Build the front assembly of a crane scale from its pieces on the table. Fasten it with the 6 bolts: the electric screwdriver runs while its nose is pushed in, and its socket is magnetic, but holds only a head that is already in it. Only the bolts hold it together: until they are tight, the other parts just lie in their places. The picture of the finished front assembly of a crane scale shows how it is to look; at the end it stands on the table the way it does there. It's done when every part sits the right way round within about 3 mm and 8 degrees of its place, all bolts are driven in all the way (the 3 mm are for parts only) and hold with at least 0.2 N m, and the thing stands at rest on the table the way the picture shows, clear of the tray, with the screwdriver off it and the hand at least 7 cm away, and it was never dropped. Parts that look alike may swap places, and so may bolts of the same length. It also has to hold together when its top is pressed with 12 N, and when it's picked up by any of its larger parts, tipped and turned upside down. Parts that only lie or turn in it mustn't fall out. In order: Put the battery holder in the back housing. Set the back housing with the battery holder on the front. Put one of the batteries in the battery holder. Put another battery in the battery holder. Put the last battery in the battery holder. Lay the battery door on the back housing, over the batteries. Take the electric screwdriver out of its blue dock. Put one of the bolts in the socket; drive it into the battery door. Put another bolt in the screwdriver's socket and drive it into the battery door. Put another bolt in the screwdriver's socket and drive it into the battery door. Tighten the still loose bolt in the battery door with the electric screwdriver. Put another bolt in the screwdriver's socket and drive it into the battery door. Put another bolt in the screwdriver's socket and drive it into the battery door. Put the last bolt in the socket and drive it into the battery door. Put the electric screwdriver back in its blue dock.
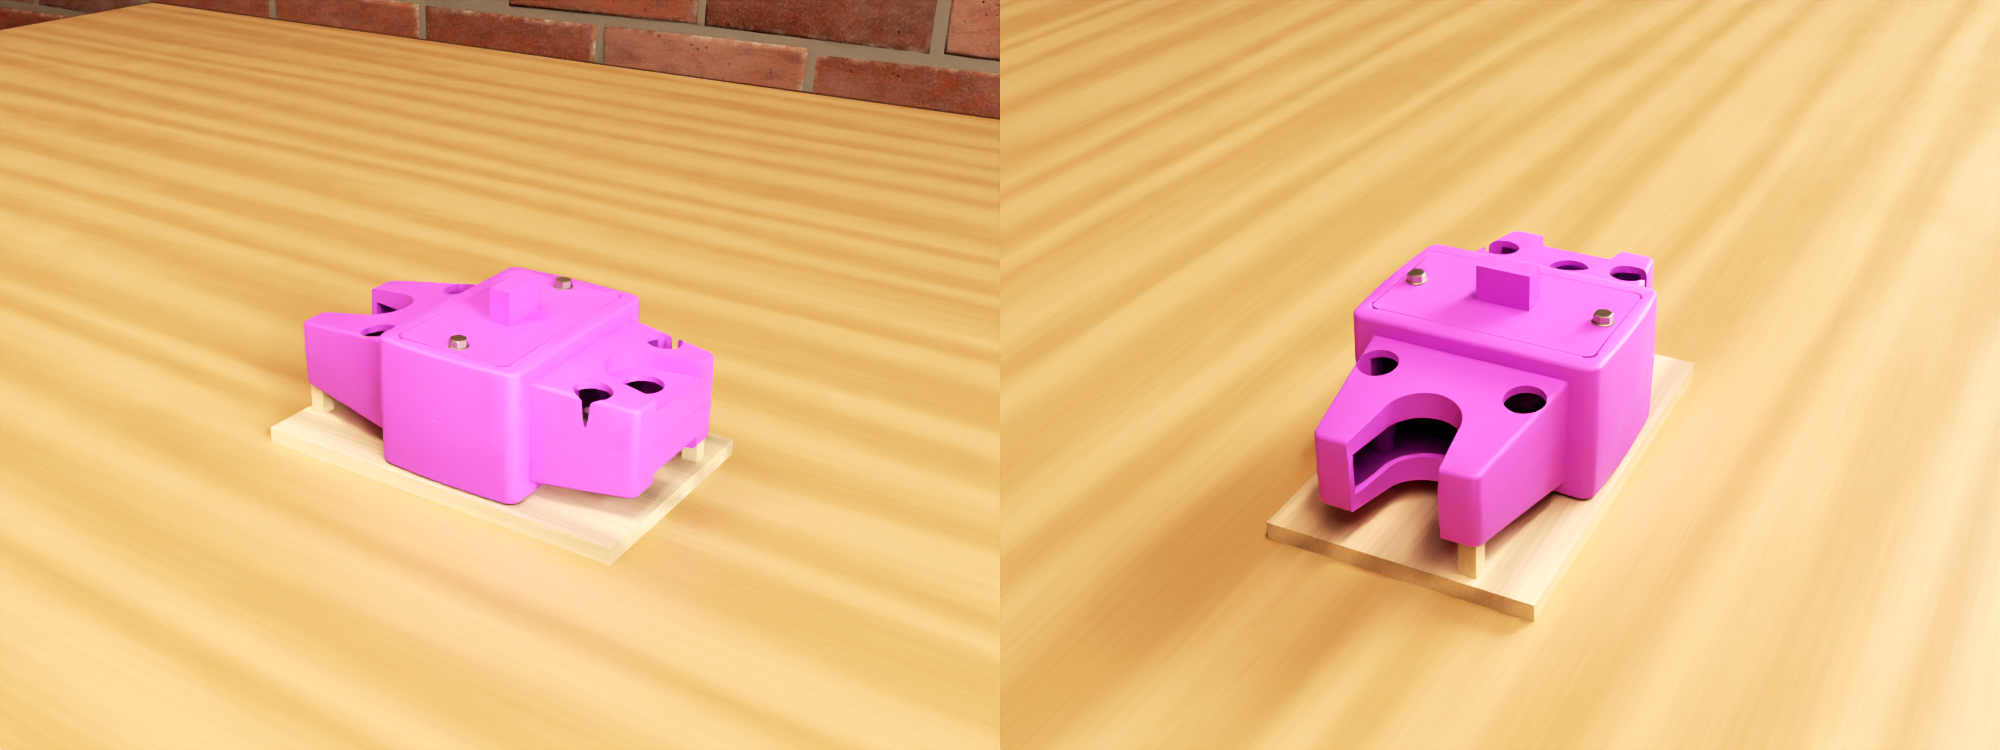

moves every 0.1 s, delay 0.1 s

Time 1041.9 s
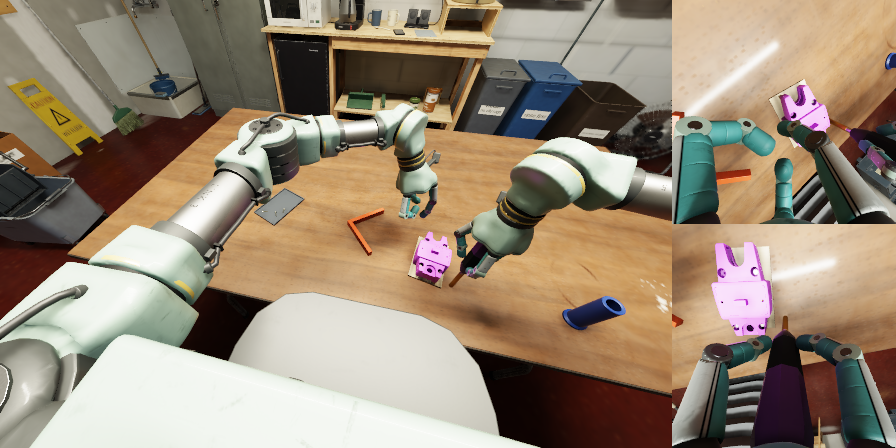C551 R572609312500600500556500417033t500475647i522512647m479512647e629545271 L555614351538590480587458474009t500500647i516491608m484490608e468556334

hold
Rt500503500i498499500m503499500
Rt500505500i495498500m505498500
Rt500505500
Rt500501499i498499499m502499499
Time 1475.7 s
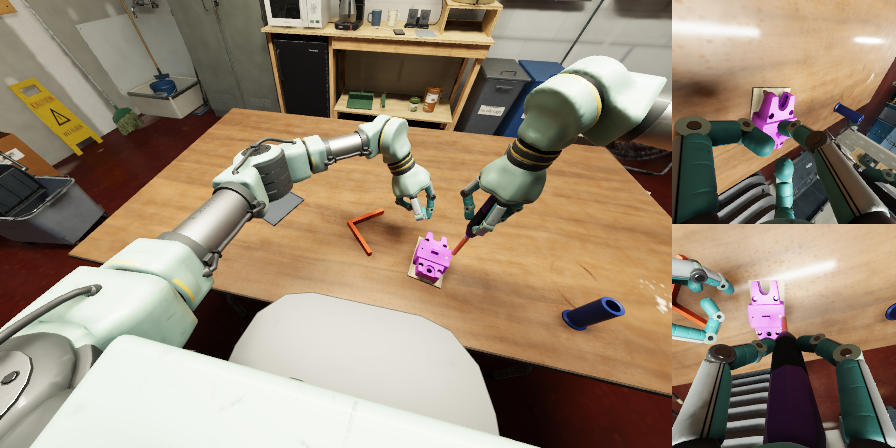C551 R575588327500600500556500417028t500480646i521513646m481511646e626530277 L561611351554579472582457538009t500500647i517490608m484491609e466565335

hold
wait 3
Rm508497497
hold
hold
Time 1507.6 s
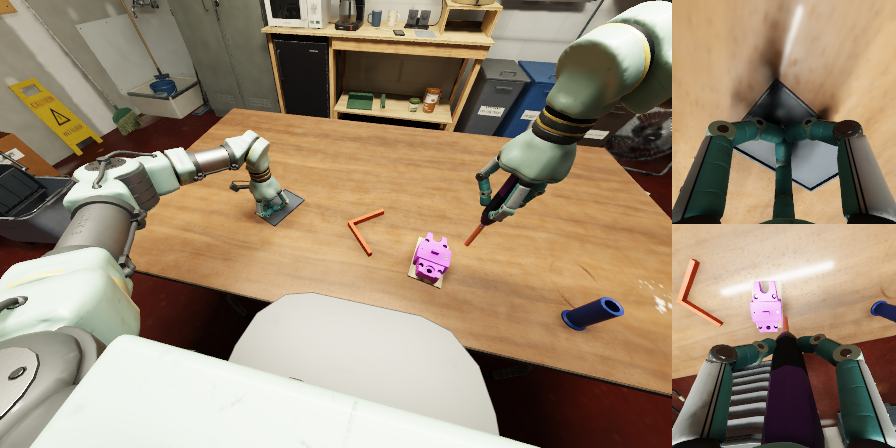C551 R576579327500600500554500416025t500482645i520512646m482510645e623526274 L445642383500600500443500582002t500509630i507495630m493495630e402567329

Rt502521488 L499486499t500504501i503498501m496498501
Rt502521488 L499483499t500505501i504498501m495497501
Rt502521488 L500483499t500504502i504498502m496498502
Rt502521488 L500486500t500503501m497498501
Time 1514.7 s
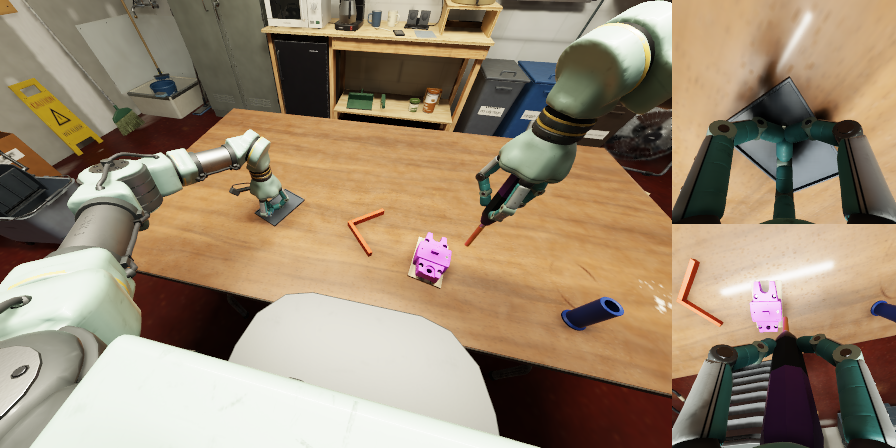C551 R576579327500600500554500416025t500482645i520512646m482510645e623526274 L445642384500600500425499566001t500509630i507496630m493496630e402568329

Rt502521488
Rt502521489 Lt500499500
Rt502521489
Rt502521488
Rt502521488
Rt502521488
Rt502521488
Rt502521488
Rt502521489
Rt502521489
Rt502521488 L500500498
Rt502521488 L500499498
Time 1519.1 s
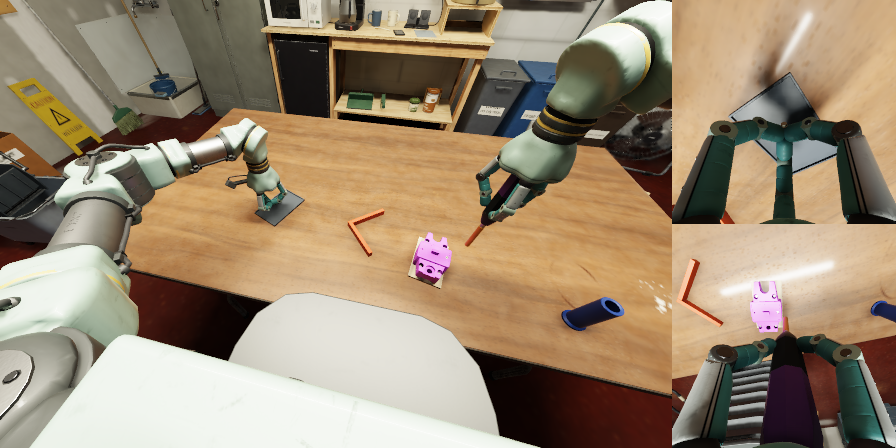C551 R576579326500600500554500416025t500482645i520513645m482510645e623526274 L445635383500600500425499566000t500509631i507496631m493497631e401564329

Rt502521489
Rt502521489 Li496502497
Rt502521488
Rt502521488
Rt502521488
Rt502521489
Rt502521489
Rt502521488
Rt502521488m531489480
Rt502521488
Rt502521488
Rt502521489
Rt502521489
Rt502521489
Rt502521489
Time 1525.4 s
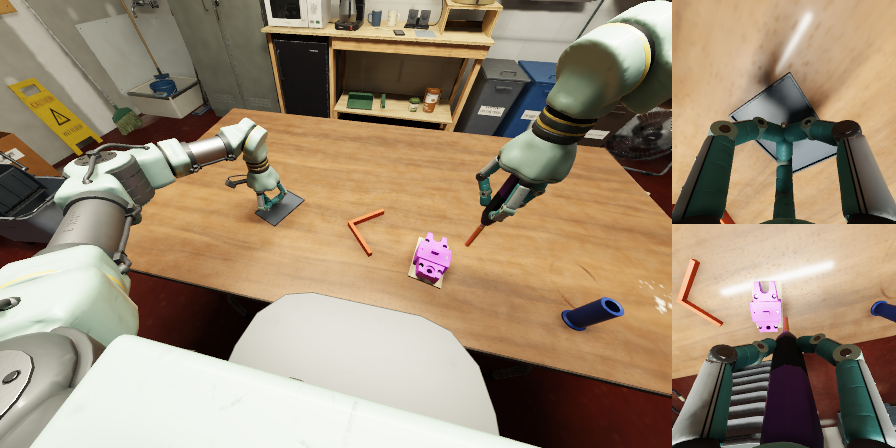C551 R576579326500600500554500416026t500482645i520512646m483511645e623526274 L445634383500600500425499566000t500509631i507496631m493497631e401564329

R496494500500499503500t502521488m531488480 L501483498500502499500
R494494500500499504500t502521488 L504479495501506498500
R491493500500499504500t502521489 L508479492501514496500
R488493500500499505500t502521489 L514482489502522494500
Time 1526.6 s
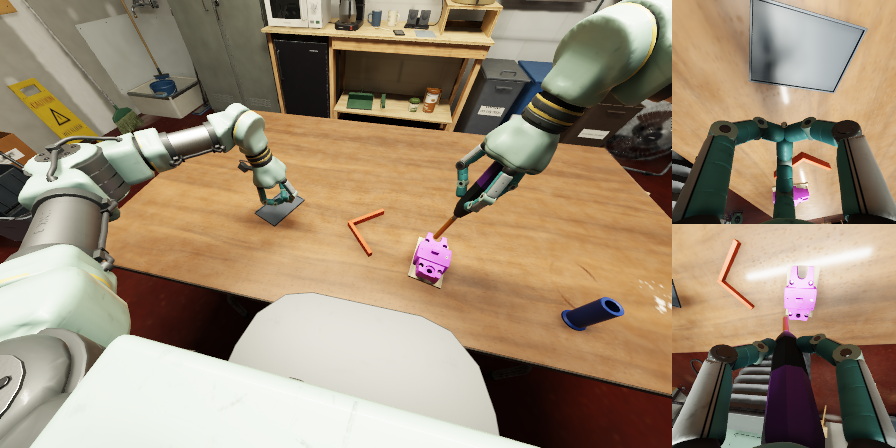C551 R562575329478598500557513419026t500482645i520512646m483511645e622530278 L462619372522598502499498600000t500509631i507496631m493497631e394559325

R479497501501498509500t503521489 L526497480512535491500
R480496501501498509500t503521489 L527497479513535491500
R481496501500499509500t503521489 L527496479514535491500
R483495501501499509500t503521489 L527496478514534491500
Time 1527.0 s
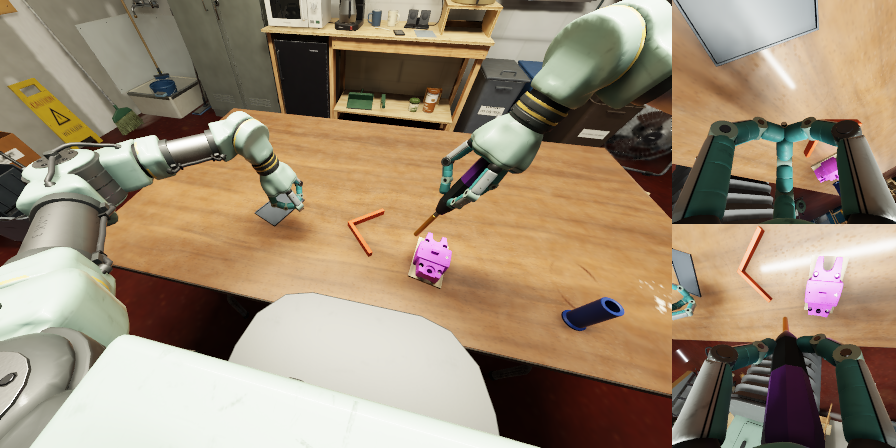C551 R554574330467594500557520420025t500482645i520512646m483511645e621534280 L472618364534594503542482589000t500509631i507496631m493497631e393561324

R485496501501499508500t503521489 L527497478515534491500
R487496501501498507500t503521489 L527497478517533491500
R488497501500498506500t503521489 L527496478518533491500
R489497500500499505500t503521489 L526496478519532492500
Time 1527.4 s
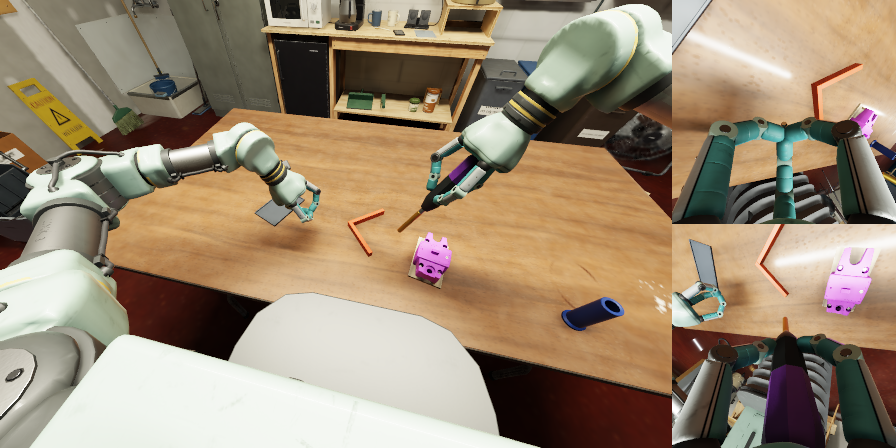C551 R547574331457590500556527421025t500482645i520513646m483511645e620537282 L483617356546589503572461557000t500509631i507496631m493497631e392564323

R491498500500500504500t503521489 L525496479520531492500
R492499499501500503500t503521489 L526496478521531492500
R494500500501499502500t503521489 L527496479522530492500
R494501499t503521489 L528496479523530492500
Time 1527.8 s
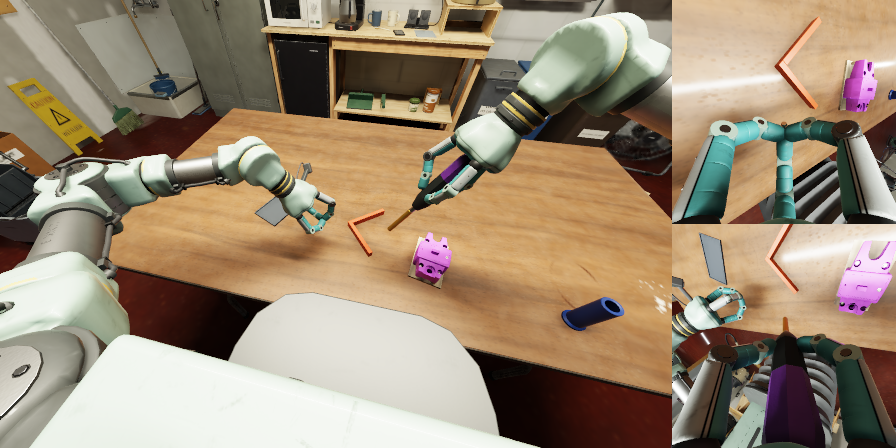C551 R544573332452588500555530422025t500482645i520513646m483511645e620539283 L492616349557582504581443512000t500509631i507496631m493497631e393566323

R495503499500500501500t503521489 L528496480524529492500
R496505498t503521489 L528494480525528492500
R497505497t503521489 L527494480526527492500
R497505497t503521489 L527495481526526492500
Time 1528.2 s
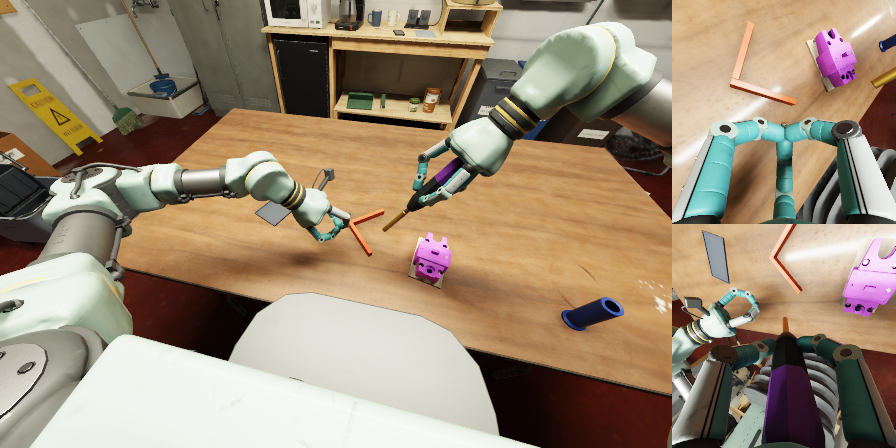C551 R542575332451587500555531422025t500482645i520513646m483511645e619541284 L503615341566575505571439464000t500509631i507496631m493497631e395569324

R497504498t503521489 L526496482526525492500i497502498
R496503498t503521489 L526496482525523493500
R496502499t503521489 L525498484522519494500
R497501499t503521489 L524503489516513496500
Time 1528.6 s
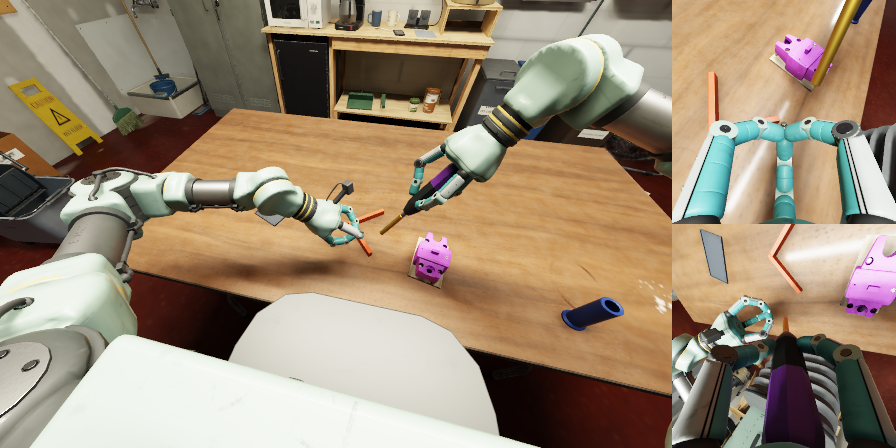C551 R540578332451587500555531422025t500482645i520513646m483511645e619542284 L513613335575566505547452426000t500509631i507496631m493497631e399572326

R498501499t503521489 L520506494510507497500e516507507
R499500499t503521489 L515506498
R499500499t503521489 L508504499
Rt503521489 L503502499500500500500
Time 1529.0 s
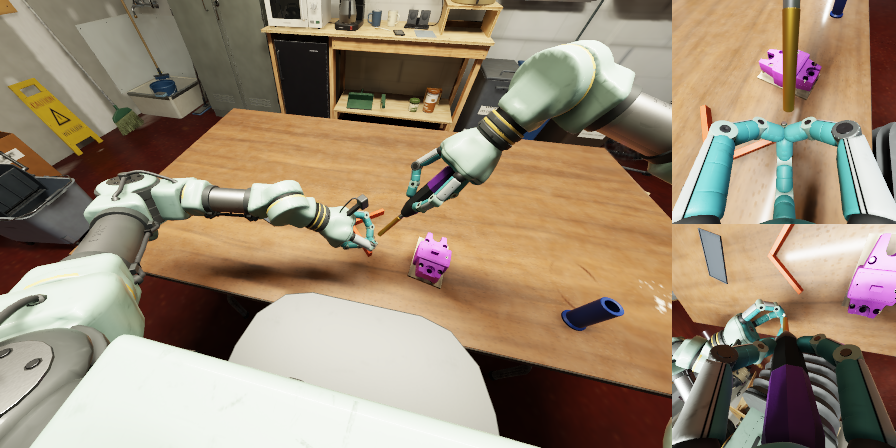C551 R539579332451587500555531422025t500482645i520513646m483511645e619543285 L521615332579561505535463414000t500509631i507496631m493497631e404575328

Rt503521489i465481474
Rt503521488
Rt503521488
Rt503521489
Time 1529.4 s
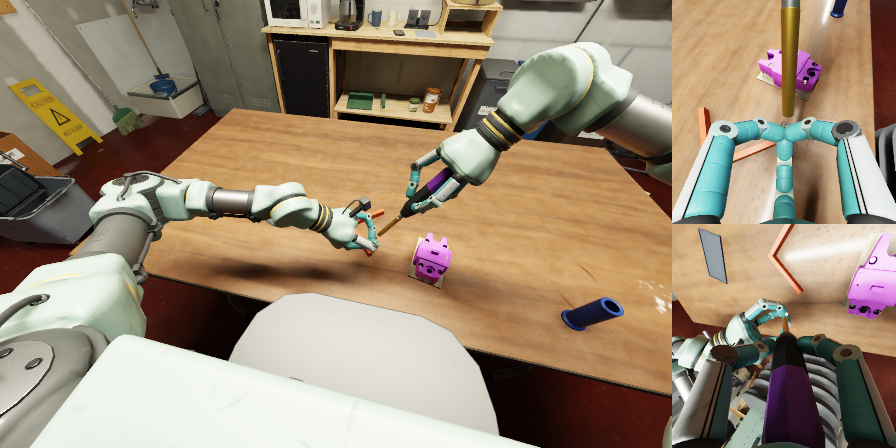C551 R539579332451587500555531422025t500482645i520513646m483511645e619543285 L522616332579561505535463414000t500509631i507496631m493497631e405576328

Rt503521489
Rt503521489
Rt503521489
Rt503521489
Rt503521489
Rt503521489
Rt503521489
Rt503521489
Rt503521489
Rt503521488
Rt503521488
Rt503521489
Rt503521489
Rt503521489
Rt503521489
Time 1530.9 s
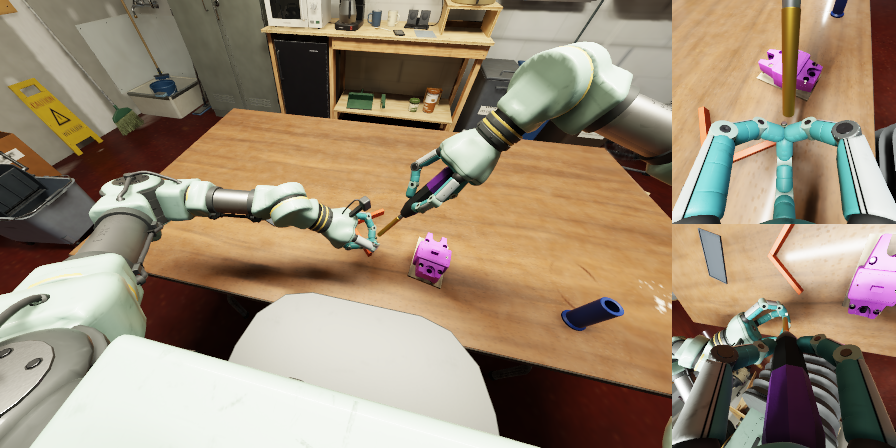C551 R539579332451587500555531422025t500482645i520513646m483511645e619543285 L522616332579561505535462414000t500509631i507496631m493497631e405576328

Rt503521489
Rt503521488
Rt503521488
Rt503521488
Rt503521489
Rt503521489
Rt503521489
Rt503521489
Rt503521489
Rt503521488
Rt503521488
Rt503521489
Rt503521489
Rt503521489
Rt503521489
Rt503521488
Rt503521488
Rt503521488
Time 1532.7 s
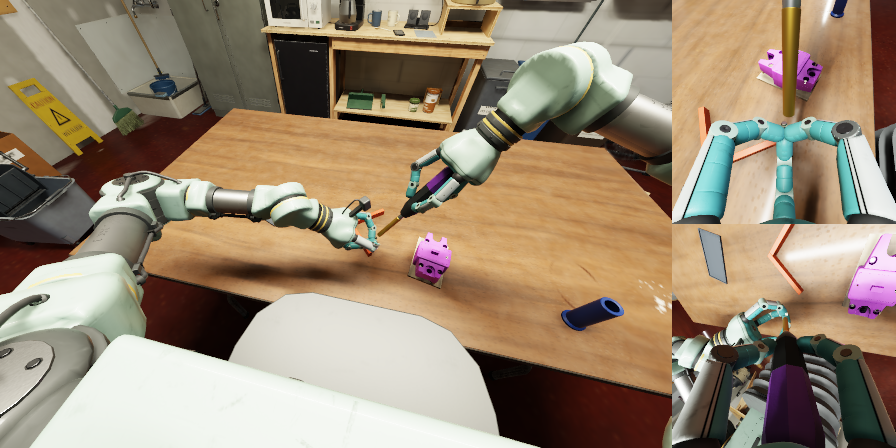C551 R539579332451587500555531422025t500482645i520513646m483511645e619543285 L522616332579561505535462414000t500509631i507496631m493497631e405576328

Rt503521489
Rt503521489
Rt503521489
Rt503521488
Rt503521488
Rt503521488
Rt503521488
Rt503521489
Rt503521489
Rt503521489
R500500501496507500500t503521488
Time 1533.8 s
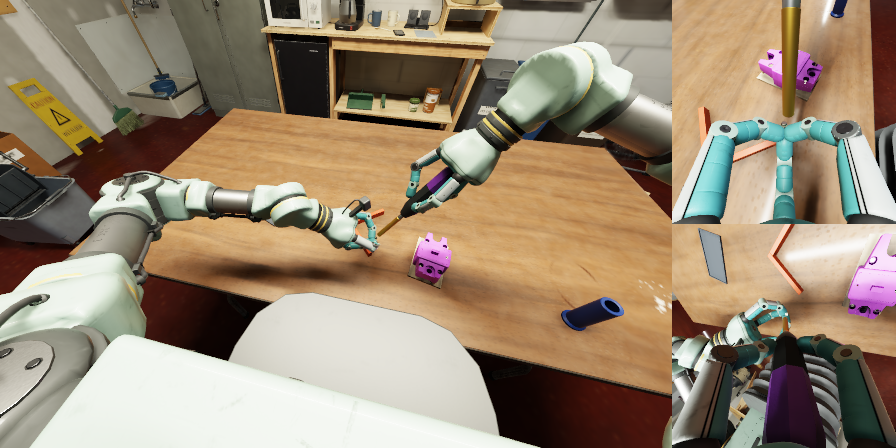C551 R539579332451587500555531422025t500482645i520513646m483511645e619543285 L522616332579561505535462414000t500509631i507496631m493497631e405576328

R500504503490517500500t503521488
R500506504486525499500t503521488
R498506502484527499500t503521488
R497504500485527499500t503521488 L500498498
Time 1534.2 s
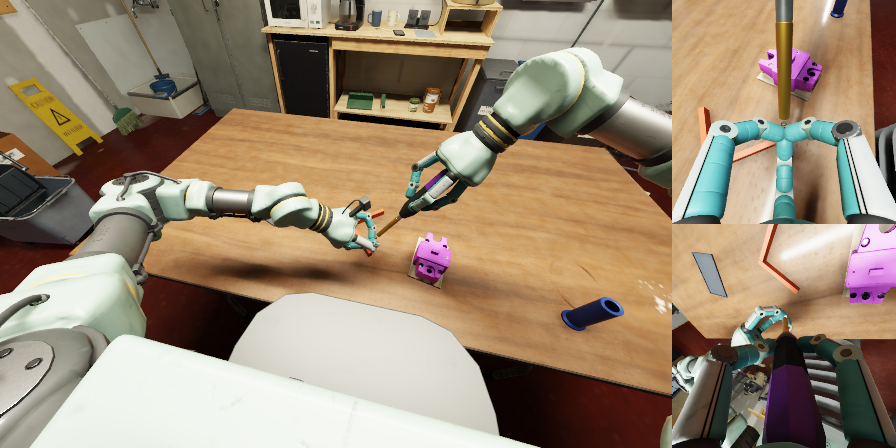C551 R539581333451587500537520409025t500482645i520513646m483511645e618544286 L522616332579561505535462414000t500509631i507496631m493497631e405576328

R497503498485525499500t503521488
R498500498488521499500t503521488
R499499499490517500500t503521488
R500499499494512500500t503521488
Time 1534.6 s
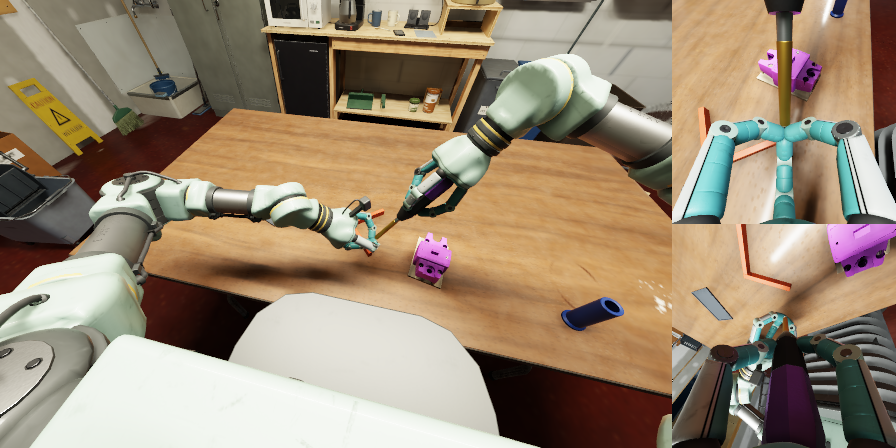C551 R539583333452588499507502400025t500482645i520513646m483511645e617546287 L522616332579561505535462414000t500509631i507496631m493497631e405576328

Rt503521488
R500498498503494500500t503521488
R500497498510483500500t503521488
R500497498515475500500t503521488
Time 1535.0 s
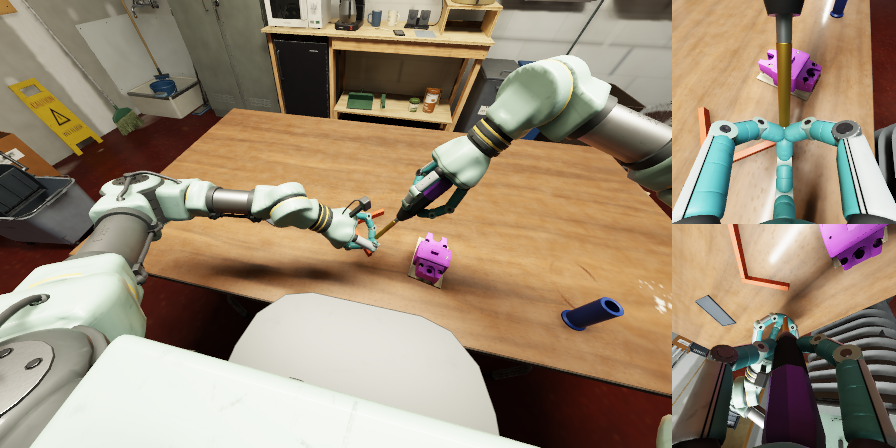C551 R539583333451587499505501400025t500482645i520513646m483511645e617546287 L522616332579561505535462414000t500509631i507496631m493497631e405576328

R500498498517472501500t503521488
R500498498517471501500t503521488m531489480
R499498498517471501500t503521488
R499498498517471500500t503521488
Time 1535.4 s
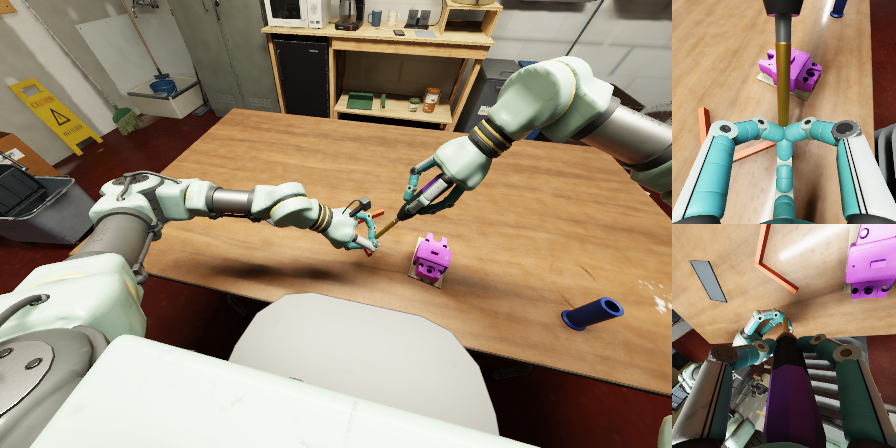C551 R539583333451587500539522410025t500482645i520513646m483511645e618546286 L522616332579561505535462414000t500509631i507496631m493497631e405576328

R499498497517471500500t503520489
R499498497517471500500t503520489
R500498497517471501500t503520489
R500498497517471501500t503520489
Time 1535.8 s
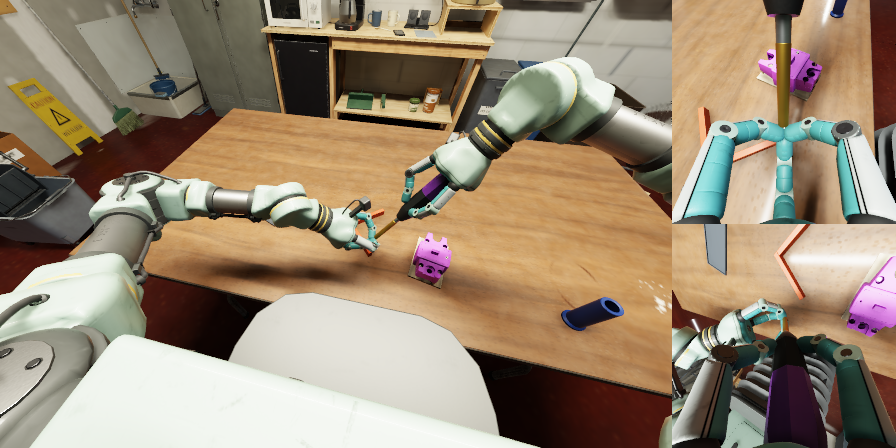C551 R538583333451587501568539438025t500483645i520513646m483511645e618546286 L522616332579561505535462414000t500509631i507496631m493497631e405576328

R500498497517471501500t503520489m531488480
R499498498517470500500t503520489
R500498498516471500500t503520489
R500499499509484500500t503520489
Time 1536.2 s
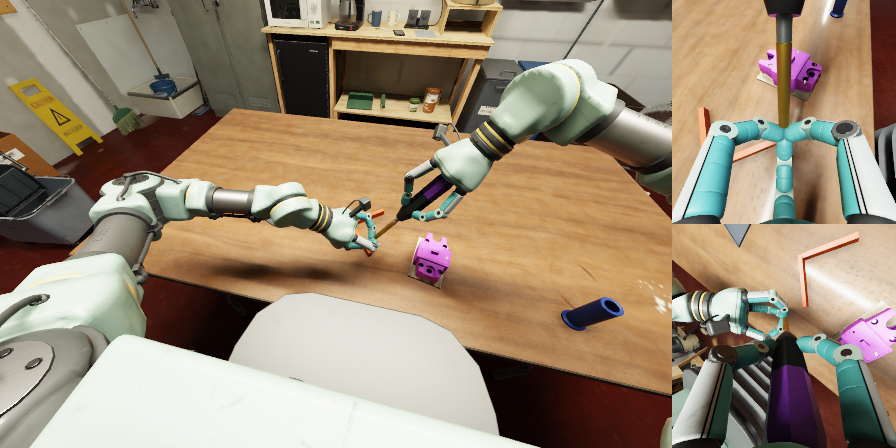C551 R538583332450587501584549477025t500483645i520513646m483511645e619546285 L522616332579561505535462414000t500509631i507496631m493496631e405576328

R500499499499502500500t503520489
R499499500491517500500t503520489
R499499500486524499500t503520489 L500498499
R499499500484527499500t503520489
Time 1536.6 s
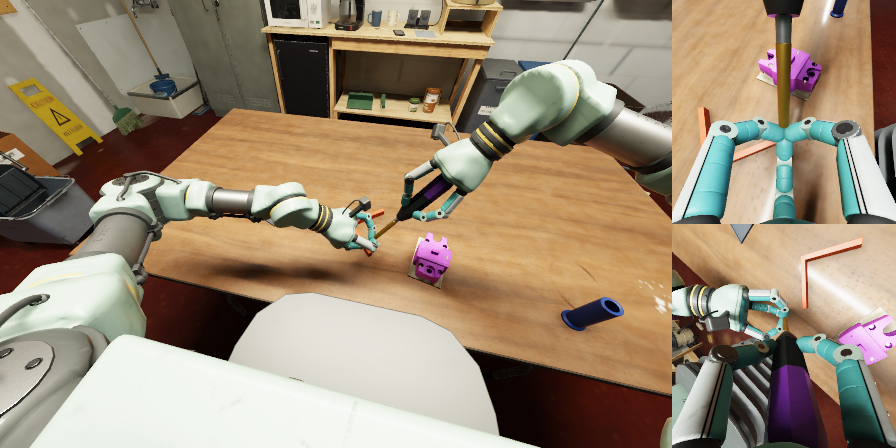C551 R538583332450586501583549473025t500483645i520513646m483511645e619546285 L522616332579561505535462414000t500509631i507496631m493496631e405576328

R499498500484528499500t503520489
R499498500484528499500t503520489 Lt500498499
R499499500484528499500t503520489
R500499500484528499500t503520489 Lm504502498
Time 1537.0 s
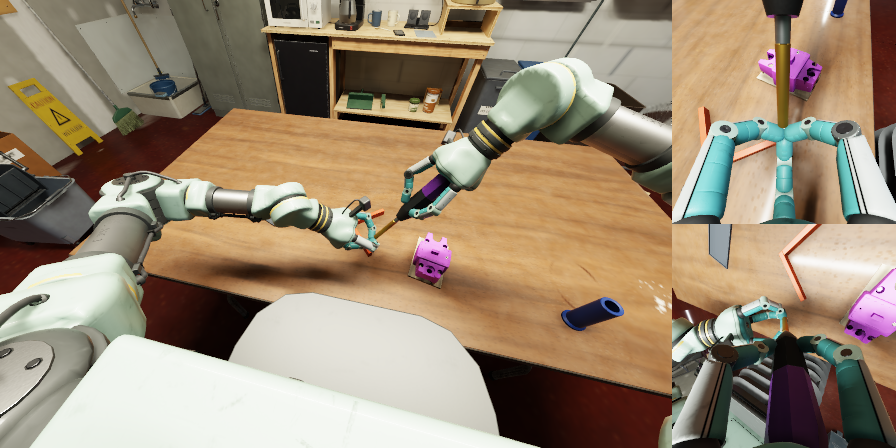C551 R538583333451587500567538436025t500483645i520513646m483511645e618546286 L522616332579561505535462414000t500508631i507496632m493496631e405576328

R500499500484528500500t503520489
R499499499485526500500t503520489
R499499499487522499500t503520489
R499499499491516499500t503520489
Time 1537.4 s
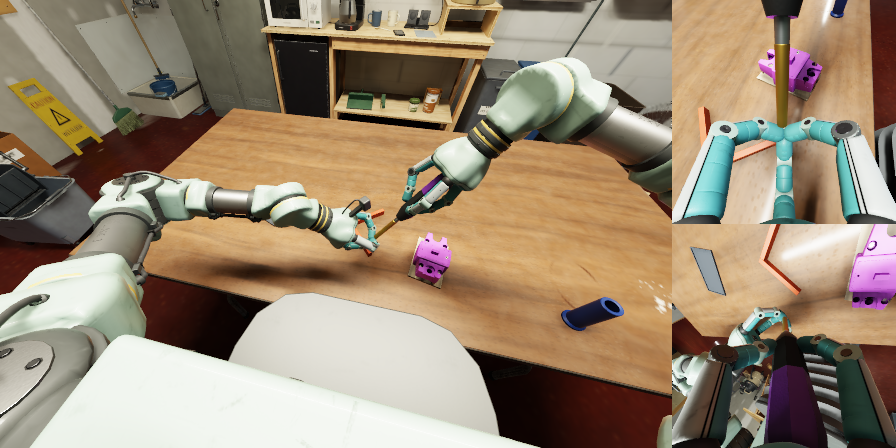C551 R538583333451587500540522411025t500483645i521513646m483511645e618546286 L522616332579561505535462414000t500508631i507496632m492496632e405576328

R499499499494510499500t503520489
R500498498497505500500t503520489
R501497498t503520489i465481473
Rt503520489
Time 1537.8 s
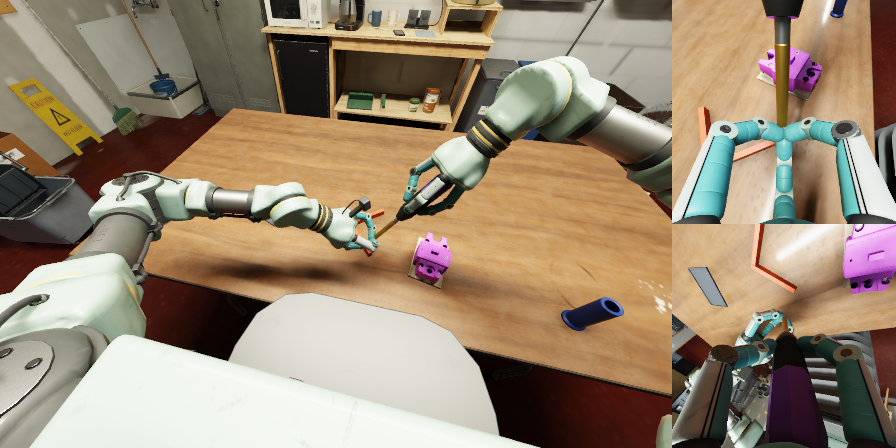C551 R538583333451587499529515406025t500482645i521513646m483511645e617546287 L522616332579561505535462414000t500508632i507496632m492496632e405576328

R501496498t503520489
Rt503520489
R500497499t503520489 Li496502498
Rt503520489
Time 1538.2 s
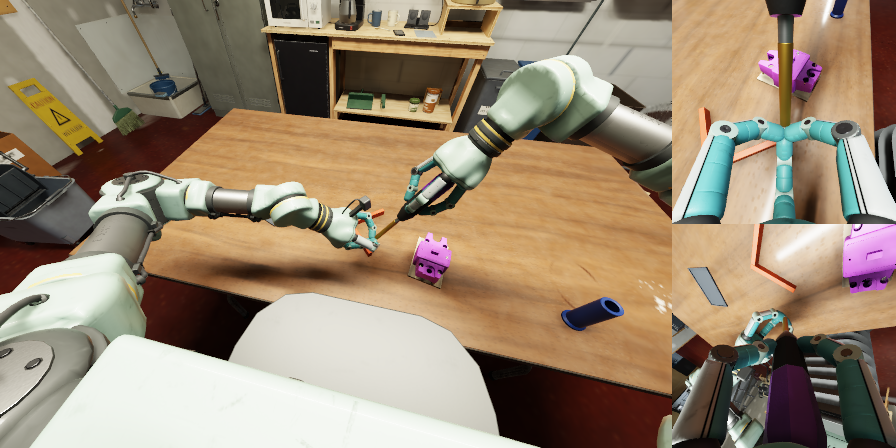C551 R539583333451587499529515406025t500482645i521513646m483511645e618546286 L522615332579561505535463414000t500508632i507496632m493496632e405576328

Rt503520489
Rt503520489 Lt500497499
Rt503520489
Rt503520489 Li496502497
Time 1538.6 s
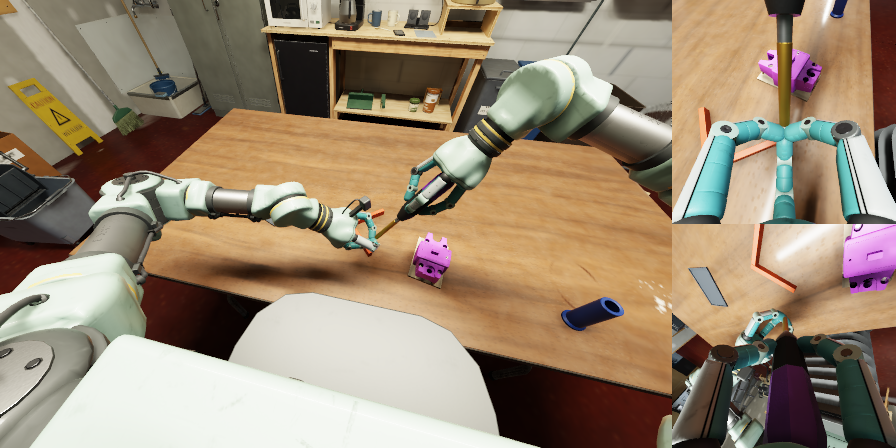C551 R539583333451587499529515406025t500482645i521513646m483511645e618546286 L522616332579561505535462414000t500508632i507496632m493496632e405576328

Rt503520489 Lm505502497
R500497499t503520489 Li496503497
R501495499t503520489
R502493499t503520489
R503492499t503520489
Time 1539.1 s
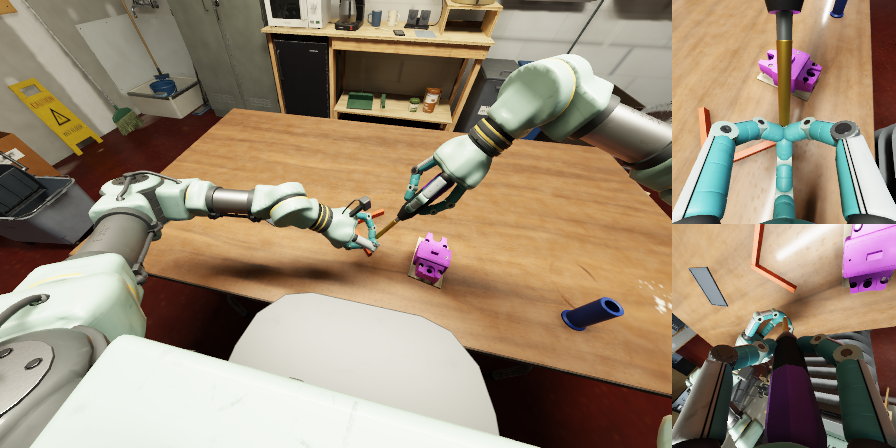C551 R539583333451587499529515406025t500482645i521513646m483511645e618546286 L522616332579561505535462414000t500508632i507496632m493496632e405576328

R503492498t503520489
R503492497t503520489
R502492497t503520489
R501494497t503520489 L500500499
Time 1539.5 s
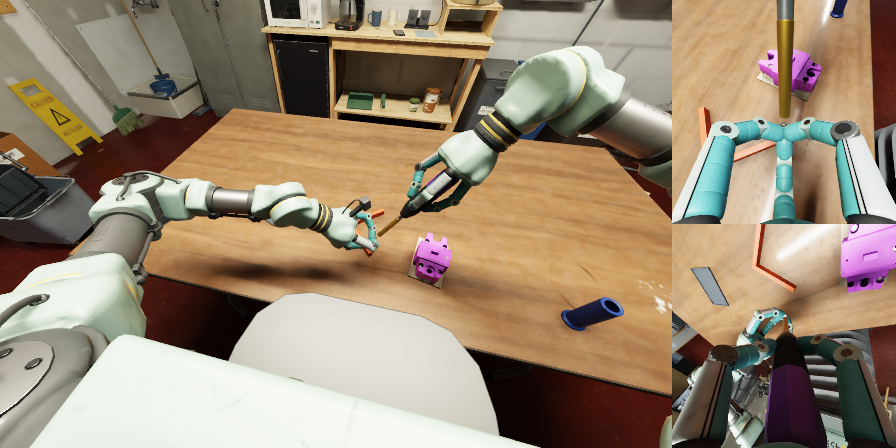C551 R540580333451587499529515406025t500482645i521513646m483511645e618545286 L522616332579561505535462414000t500508632i507496632m493496632e405576328

Rt503520489
Rt503520489
Rt503520489
Rt503520489
Rt503520489
Rt503520489
Rt503520489
Rt503520489
Rt503520489
Rt503520489
Rt503520489
Rt503520489
Rt503520489
Rt503520489
Rt503520489
Rt503520489
Rt503520489
Rt503520489i464481473 Lt500497498
Rt503520489
Rt503520489
Rt503520489
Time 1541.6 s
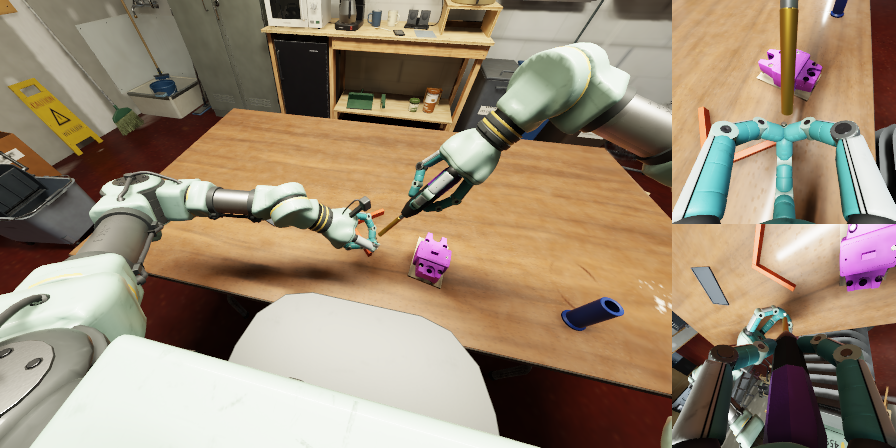C551 R540580333451587499529515406025t500482645i520513646m483511645e618544285 L522616332579561505535462414000t500508632i507496632m493496632e405576328

Rt503520489
Rt503520489
Rt503520489
Rt503520489
Rt503520489
Rt503520489
Rt503520489
Rt503520489
Rt503520489
Rt503520489
Rt503520489
Rt503520489
Rt503520489
Rt503520489
Rt503520489
Rt503520489
Rt503520489
Rt503520489
Rt503520489
Rt503520489
Rt503520489
Rt503520489
Rt503520489
Rt503520489
Rt503520489
Rt503520489
Rt503520489
Rt503520489
Rt503520489
Rt503520489
Rt503520489
Rt503520489
Rt503520489
Rt503520489
Rt503520489
Rt503520489
R499500499503495500500t503520489
R499503500509485500500t503520489
R498505500514476500500t503520489
R498504499516473500500t503520489
R497503498516473501500t503520489
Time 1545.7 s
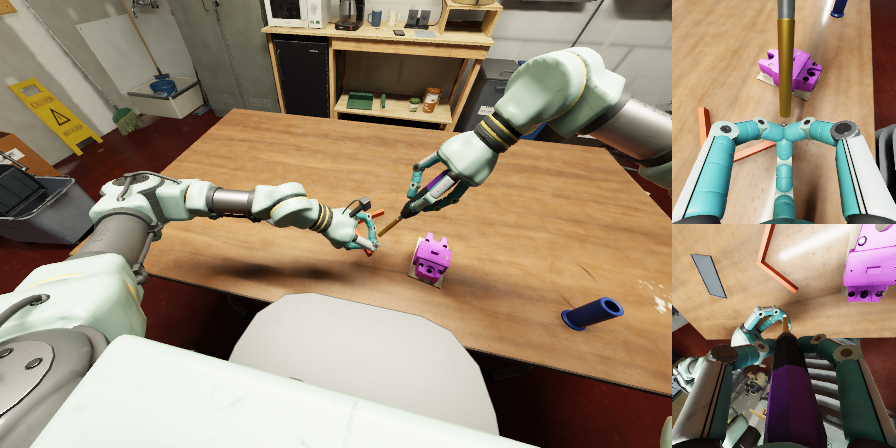C551 R540581333451587500543524413025t500483645i520513646m483511645e618545286 L522616332579561505535462414000t500508632i507496632m493496632e405576328

R497501497515475501500t503520489 L499497498
R497500497513478501500t503520489
R498499497511482500500t503520489 L500498499
R499500498508487500500t503520489 L500499499
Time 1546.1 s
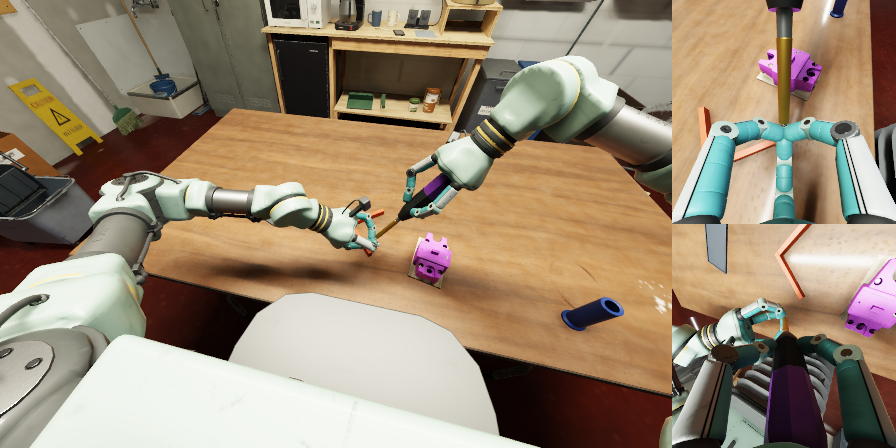C551 R539583332451587500568539438025t500483645i520513646m483511645e619546285 L522616332579561505535462414000t500508632i507496632m493496632e405576328

Rt503520490
R500499499498503500500t503520490
R499498500491515500500t503520489
R499498500486524499500t503520489
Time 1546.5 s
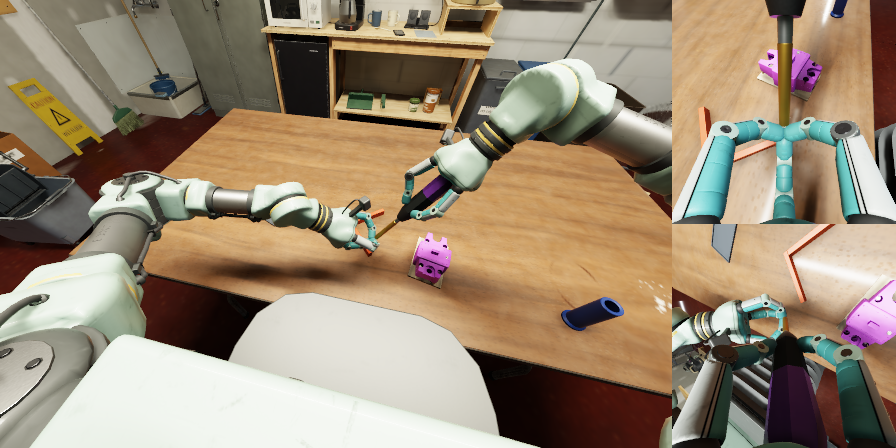C551 R539583332451587501574542447025t500483645i520513646m483511645e619546285 L522616332579561505535462414000t500508632i507496632m493496632e405576328

R499498500484528499500t503520489
R500498500483529499500t503520489
R500498500483529500500t503520489
R500498500483529499500t503520489
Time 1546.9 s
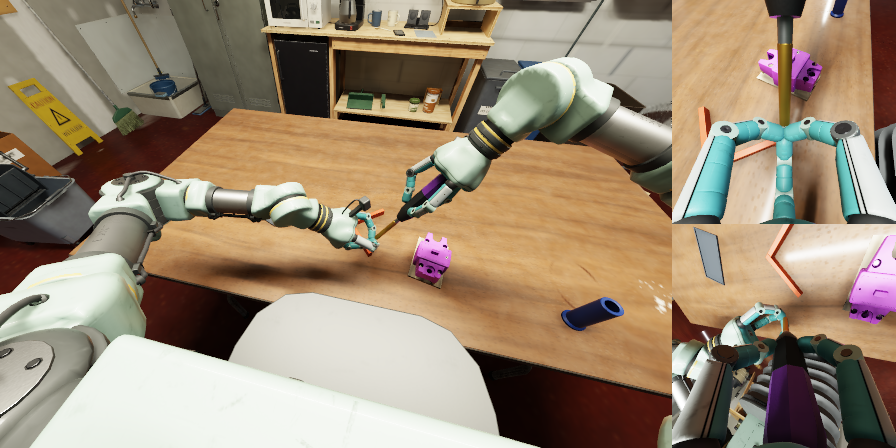C551 R538583333451587500552529419025t500483645i520513646m483511645e618546286 L522616332579561505535462414000t500508632i507496632m493496632e405576328

R500499500483529499500t503520489
R501499500483529499500t503520489
R501499500483529500500t503520489
R501498500484529499500t503520489
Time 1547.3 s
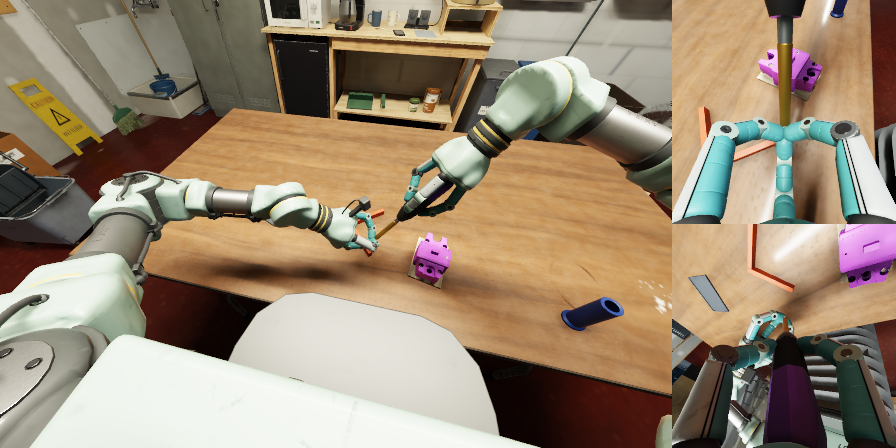C551 R539584333451587499518508402025t500483645i520513646m483511645e617547287 L522616332579561505535462414000t500508632i507496632m493496632e405576328

R501499499483529499500t503520489
R501499499483529499500t503520489
R501499499483529500500t503520489
R500499499489519500500t503520489
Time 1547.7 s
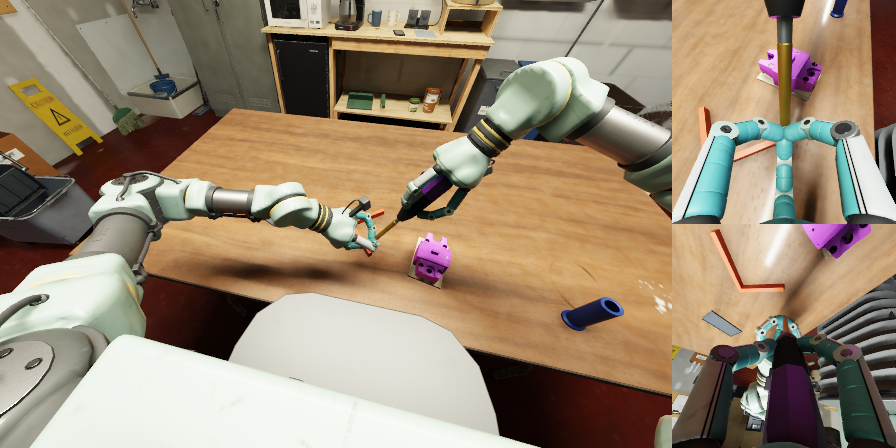C551 R539584333451587498476484404025t500483645i520513646m483511645e617548287 L522616332579561505535462414000t500508632i507496632m493496632e405576328

R499498499499502500500t503520489
R498498499508486500500t503520489
R498498498514477500500t503520489
R498498498516473500500t503520489
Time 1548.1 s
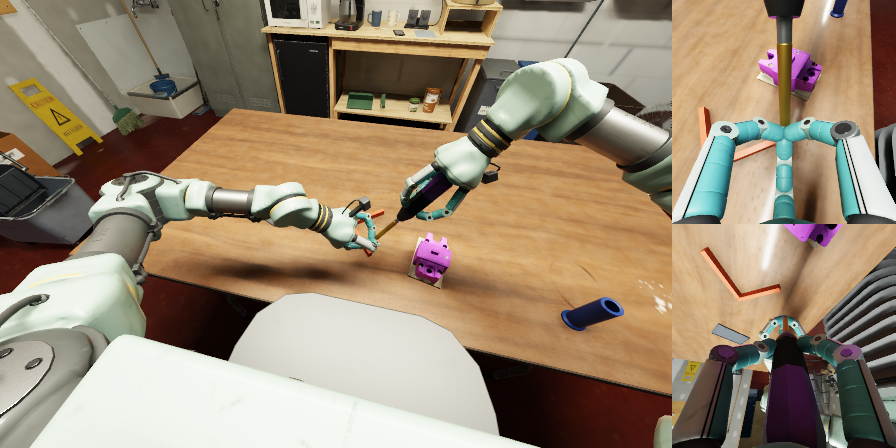C551 R539584334451587498472481406025t500483645i520513646m483511645e617548287 L522616332579561505535462414000t500508632i507496632m493496632e405576328

R499498497517472500500t503520489
R499498497516472500500t503520489
R499499498516472500500t503520489 Li496504497
R499499498516472501500t503520489
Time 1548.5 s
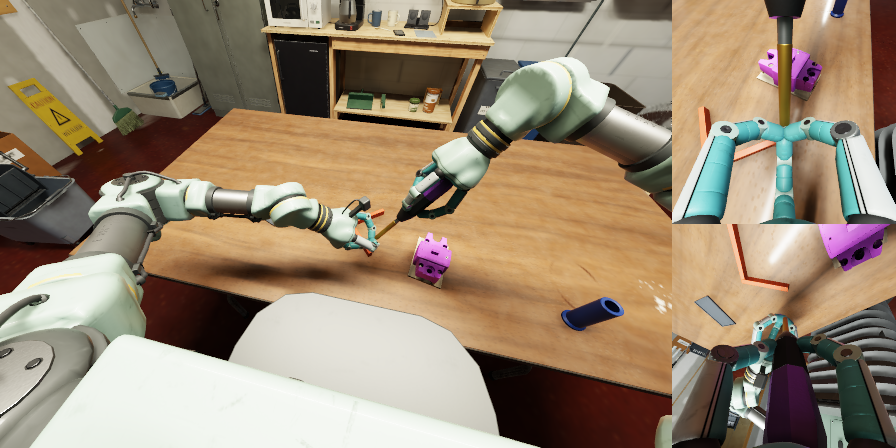C551 R539584333452588499506502400025t500483645i520513646m483511645e618547287 L522616332579561505535462414000t500508632i507496632m493496632e405576328

R499498498516472501500t503520489
R499499497515474501500t503520489 Li496504496
R499499497514477500500t503520489 Lt500496497m506503496
R499499498511482500500t503520489 Li495505495
